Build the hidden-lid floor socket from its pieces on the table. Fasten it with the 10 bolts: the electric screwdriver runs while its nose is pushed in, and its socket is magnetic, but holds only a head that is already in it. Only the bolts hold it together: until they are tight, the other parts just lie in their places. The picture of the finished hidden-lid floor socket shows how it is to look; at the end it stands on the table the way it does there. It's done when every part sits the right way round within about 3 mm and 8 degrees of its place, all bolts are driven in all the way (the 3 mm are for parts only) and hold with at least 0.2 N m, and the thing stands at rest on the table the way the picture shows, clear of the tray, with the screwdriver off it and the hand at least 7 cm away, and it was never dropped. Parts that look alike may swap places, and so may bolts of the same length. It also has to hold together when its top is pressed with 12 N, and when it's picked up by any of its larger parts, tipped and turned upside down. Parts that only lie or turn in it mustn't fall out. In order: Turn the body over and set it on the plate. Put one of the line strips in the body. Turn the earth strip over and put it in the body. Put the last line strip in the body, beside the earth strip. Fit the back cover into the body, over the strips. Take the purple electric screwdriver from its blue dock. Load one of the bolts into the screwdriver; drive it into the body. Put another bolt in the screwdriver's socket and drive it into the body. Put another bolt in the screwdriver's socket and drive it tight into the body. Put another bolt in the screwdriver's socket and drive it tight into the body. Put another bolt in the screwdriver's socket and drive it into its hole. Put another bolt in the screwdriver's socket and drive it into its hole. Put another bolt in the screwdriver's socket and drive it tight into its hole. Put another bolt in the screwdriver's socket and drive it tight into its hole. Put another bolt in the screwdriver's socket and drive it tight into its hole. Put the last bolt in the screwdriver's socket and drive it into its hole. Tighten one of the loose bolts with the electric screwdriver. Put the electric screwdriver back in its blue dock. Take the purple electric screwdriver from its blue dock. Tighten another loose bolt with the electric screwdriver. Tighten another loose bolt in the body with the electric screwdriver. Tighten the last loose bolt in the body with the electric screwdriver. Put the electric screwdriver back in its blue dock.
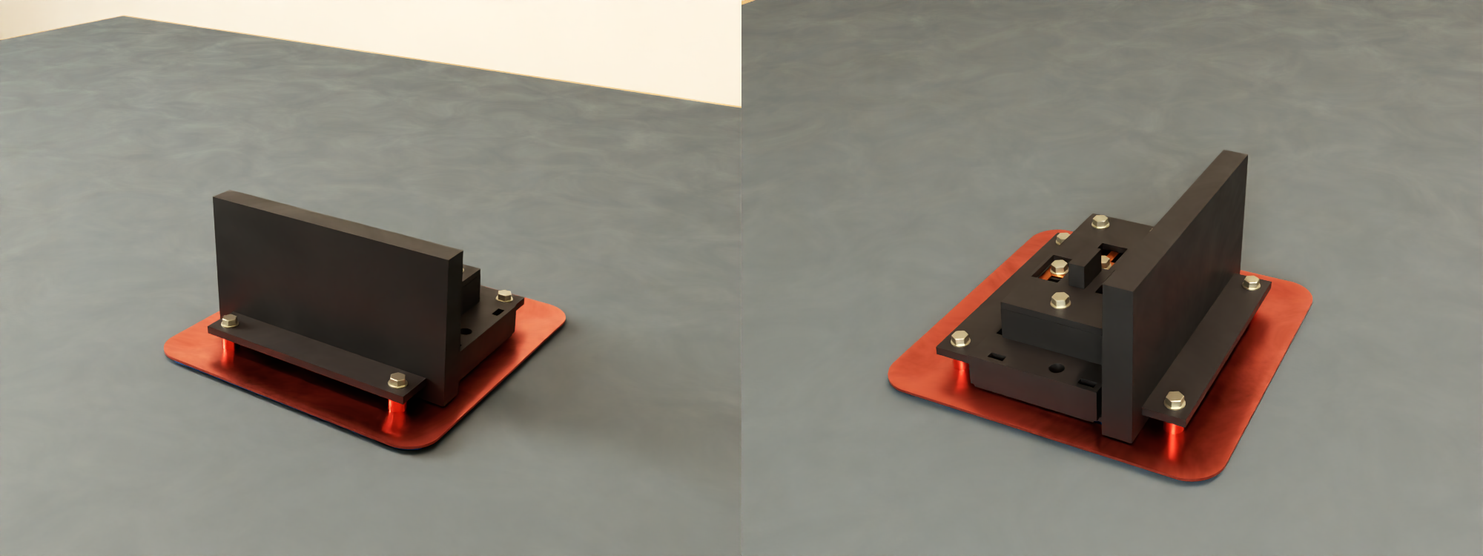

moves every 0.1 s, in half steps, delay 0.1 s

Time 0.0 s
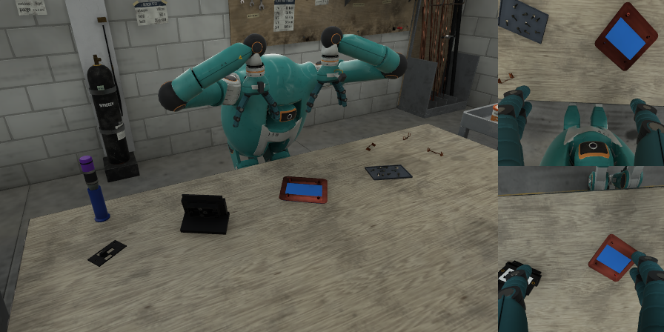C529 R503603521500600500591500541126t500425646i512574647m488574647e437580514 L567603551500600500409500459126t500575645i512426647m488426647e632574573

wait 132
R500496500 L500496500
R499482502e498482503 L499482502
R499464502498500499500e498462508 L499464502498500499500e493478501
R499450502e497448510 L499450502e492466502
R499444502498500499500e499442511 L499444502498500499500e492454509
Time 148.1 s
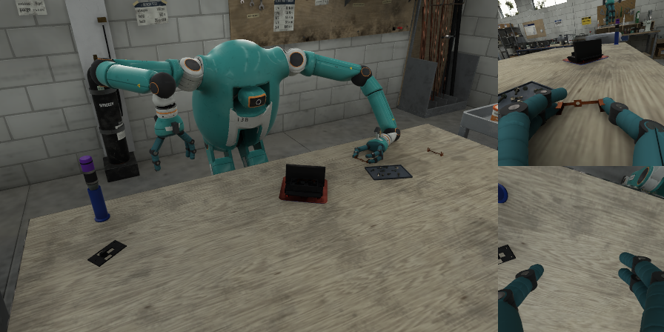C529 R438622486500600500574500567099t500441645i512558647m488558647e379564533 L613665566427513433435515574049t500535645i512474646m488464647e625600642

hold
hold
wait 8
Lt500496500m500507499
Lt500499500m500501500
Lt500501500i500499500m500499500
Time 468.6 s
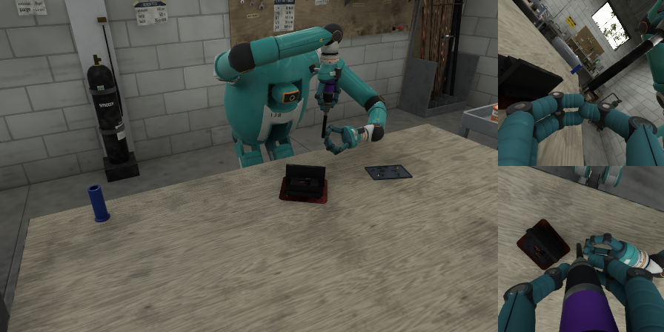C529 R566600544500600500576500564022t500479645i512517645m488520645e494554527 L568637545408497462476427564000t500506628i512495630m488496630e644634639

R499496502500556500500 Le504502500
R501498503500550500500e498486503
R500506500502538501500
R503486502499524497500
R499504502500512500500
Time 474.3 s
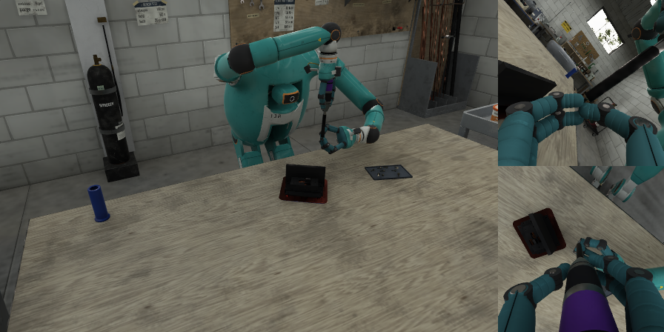C529 R564600545501600500542500591022t500479645i512517645m488520645e493556527 L563635544408491462481426564000t500506629i512495630m488496630e641637637

R500498500499488502500
R504498500501528503500e502490504 L500498500m500502500
R504498500502548501500
R503500499500550500500
R501500498500550500500
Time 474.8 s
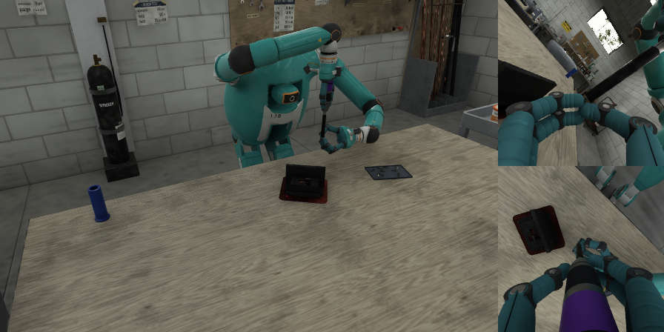C529 R565600545500600500548500588022t500479645i512517645m488520645e493555527 L563635544408491462481426564000t500506629i512495630m488497630e641637637

R503498499500550500500
R503498499500552500500
R501498498500550500500e500486504
R502498497500550500500
R502498497500550500500 L499498502
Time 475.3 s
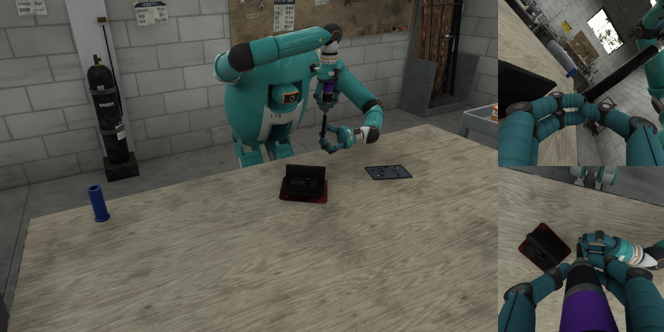C529 R565600544500600500580500560022t500479645i512517645m488520645e493553527 L563635544408491462481426564000t500506629i512495630m488497630e640637637

R501502498500548500500
R501500498500548500500
R501500498500530500500
R500500500500510500500
hold
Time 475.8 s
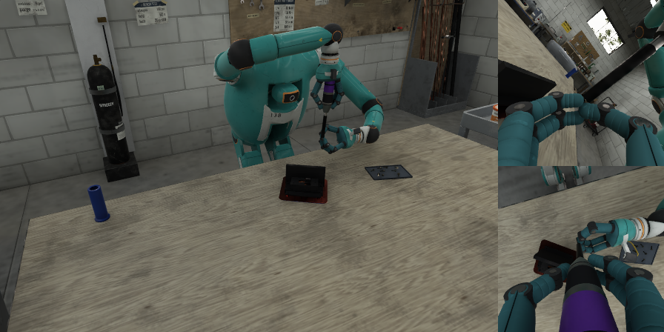C529 R566600544500600500598500522022t500479645i512517645m488520645e493552528 L563635544408491462481426564000t500506629i512495630m488497630e640637637

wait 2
L500500500
L502504501
L502506501
L500508500
R500496500 L500512500
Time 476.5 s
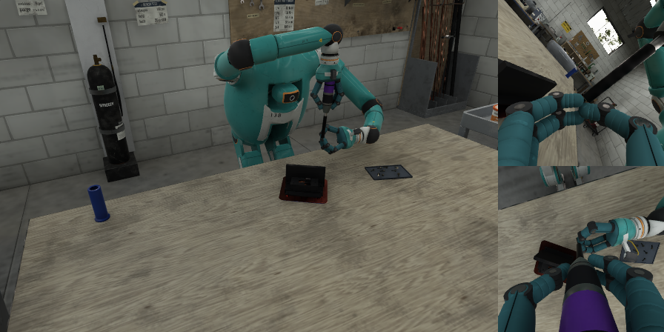C529 R566601544500600500598500521022t500479645i512517645m488520645e493552528 L563635544408491462481426564000t500506629i512495630m488497630e640637637

L500514500
L502512501
L503510502
L510510503i500501500
L518506505
